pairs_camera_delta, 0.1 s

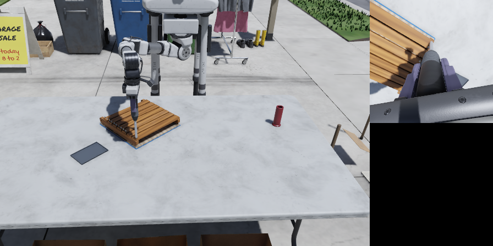R -228 -72 1455, -3 84 55, 2 55 -84, 34. Base. Camera 1727, 2 -84 -54

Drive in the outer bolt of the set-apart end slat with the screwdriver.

position x=+0 y=+1 z=+0 rotation rx=+0.0 ry=+0.0 rz=+0.1 grip=-13 | base forward=+0 left=+0 turn_left=+0.0
